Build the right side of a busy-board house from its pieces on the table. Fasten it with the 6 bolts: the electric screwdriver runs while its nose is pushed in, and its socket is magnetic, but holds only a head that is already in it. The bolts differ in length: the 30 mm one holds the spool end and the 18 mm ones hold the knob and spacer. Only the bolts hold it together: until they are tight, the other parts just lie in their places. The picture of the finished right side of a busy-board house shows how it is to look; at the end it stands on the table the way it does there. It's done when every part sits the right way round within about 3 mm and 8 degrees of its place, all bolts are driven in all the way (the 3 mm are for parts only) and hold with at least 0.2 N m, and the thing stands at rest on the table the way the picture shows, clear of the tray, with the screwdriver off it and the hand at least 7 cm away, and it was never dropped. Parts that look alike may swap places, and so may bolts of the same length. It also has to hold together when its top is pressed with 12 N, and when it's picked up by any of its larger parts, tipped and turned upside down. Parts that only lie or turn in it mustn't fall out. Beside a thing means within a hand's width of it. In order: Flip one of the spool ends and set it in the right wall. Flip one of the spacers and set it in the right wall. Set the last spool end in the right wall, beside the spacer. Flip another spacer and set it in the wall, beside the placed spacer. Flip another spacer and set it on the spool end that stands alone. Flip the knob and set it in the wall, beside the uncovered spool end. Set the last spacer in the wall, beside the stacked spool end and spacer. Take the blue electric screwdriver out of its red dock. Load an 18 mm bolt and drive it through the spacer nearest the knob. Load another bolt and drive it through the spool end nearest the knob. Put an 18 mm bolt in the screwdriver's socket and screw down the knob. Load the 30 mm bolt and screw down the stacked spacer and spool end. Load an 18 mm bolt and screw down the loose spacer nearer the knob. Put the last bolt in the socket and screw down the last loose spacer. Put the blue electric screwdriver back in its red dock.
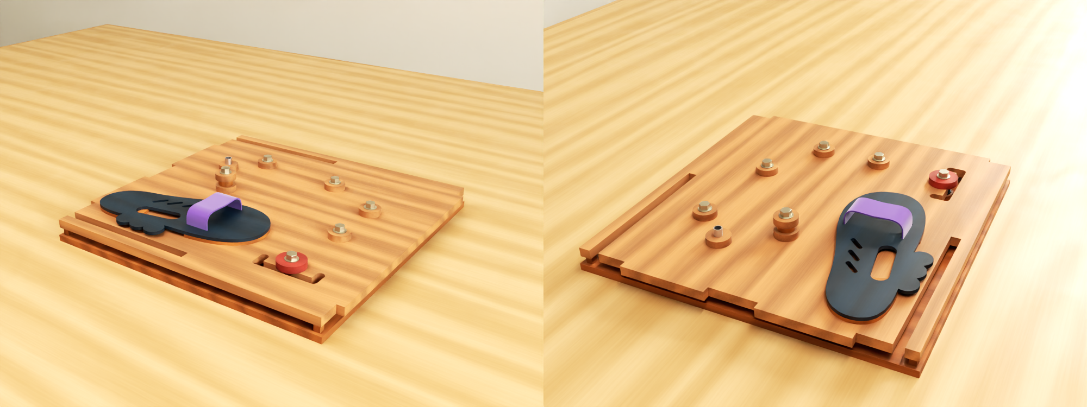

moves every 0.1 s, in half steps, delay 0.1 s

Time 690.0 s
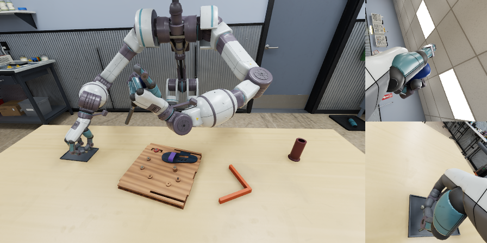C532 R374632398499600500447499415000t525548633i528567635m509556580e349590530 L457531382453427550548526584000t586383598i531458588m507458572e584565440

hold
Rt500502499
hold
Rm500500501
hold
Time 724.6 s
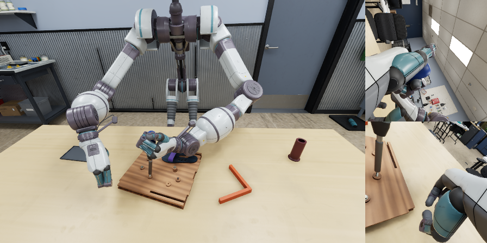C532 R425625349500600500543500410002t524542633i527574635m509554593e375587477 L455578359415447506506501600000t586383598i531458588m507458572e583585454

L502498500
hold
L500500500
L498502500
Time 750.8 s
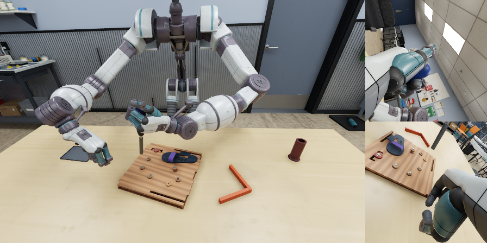C532 R412618367500600499592500462002t524542633i527574635m509554593e362578481 L450552369420446524524508597000t587383598i531458588m507458572e588573447

R478502532502464500500 L514450533494524523500
R478502532502464500500 L514450531494524523500e492474478
R476502530502464500500 L514450531494524523500
R476500530502464500500 L514450529494524523500
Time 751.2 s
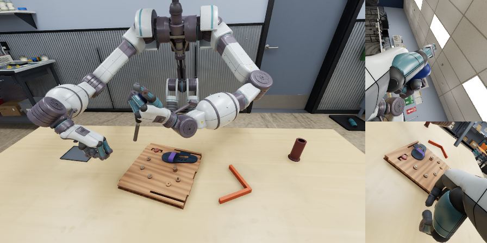C532 R407619373500600499599500488002t524542633i527574635m509554593e360575481 L454541376435434539538517591000t587383598i531458588m507458572e587568443

R476500530502464500500 L510456527495522520500
R476500530502464502500 L508466522497516516500
R478500530502464502500 L505476516497510510500
R478498530502464500500 L503486510498506506500
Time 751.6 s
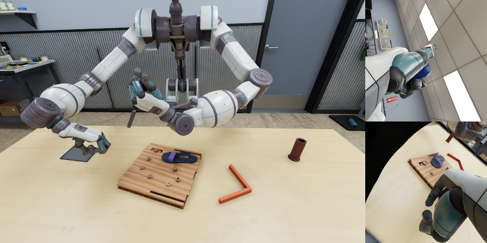C532 R402618380500600499599500515002t524542633i527574635m509554593e359573480 L457532382451428548547524585000t587383598i531458588m507458572e585567442

R478498530502464500500
R478500530502464502500 L500500500498502500500
R478502530502464502500e487476493 L500500500
R478502532502464502500e477466494
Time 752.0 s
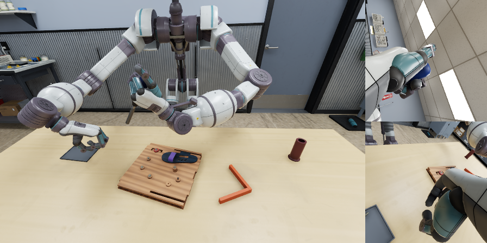C532 R397618386500600499591500541002t524542633i527574635m509554593e357570479 L457531383453427550548526584000t587383598i531458588m507458572e585567441

R478502532502464502500e476462496
R476502532502464500500e478462498
R476498530502464500500e478462498
R476500532502464500500e478462498
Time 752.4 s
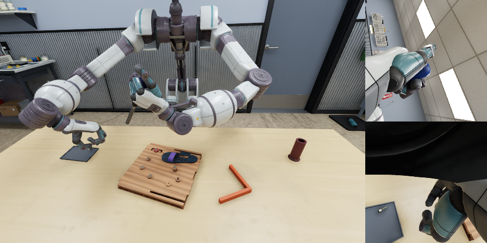C532 R392618393500600499577500564002t524542633i527574635m509554593e351561479 L457531383453427550548526584000t587383598i531458588m507458572e585566441

R480502532502464500500e480464499
R478498528500466500500e480462499
R478502530500464500500e480464501
R476502530502464502500e480464501
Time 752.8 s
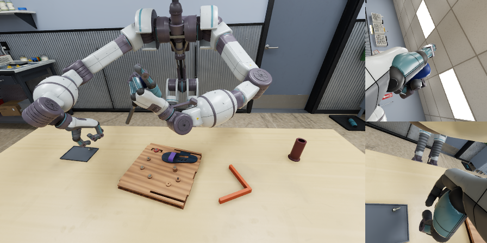C532 R387618399500600499557500582002t524542633i527574635m509554593e347553480 L457531383453427550548526584000t587383598i531458588m507458572e585567441

R478502530502466502500e482464501
R482526523502474500500e488474501
R487554515500482500500
R493562511500490500500
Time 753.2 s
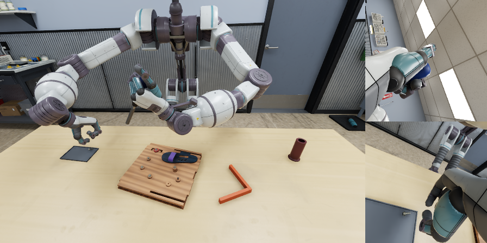C532 R383622405500600500536500593002t524542633i527574635m509554593e344549480 L457531383453427550548526584000t587383598i531458588m507458572e585567441

R498546504
R500524500
R502508500
hold
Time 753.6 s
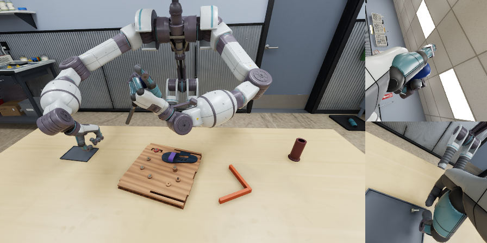C532 R382631406500600500534500594002t524542633i527574635m509554593e345552480 L457531383453427550548526584000t587383598i531458588m507458572e585567441

hold
hold
hold
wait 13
R496502500
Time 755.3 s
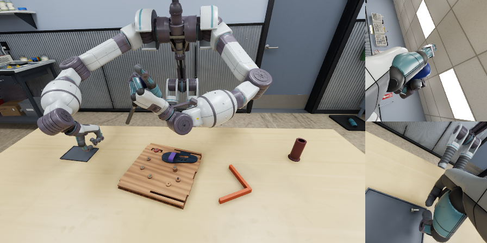C532 R383631406500600500534500594002t524542633i527574635m509554593e345552480 L457531383453427550548526584000t587383598i531458588m507458572e585567441

R492504503
R490504505
R490504505
R492506505500500502500
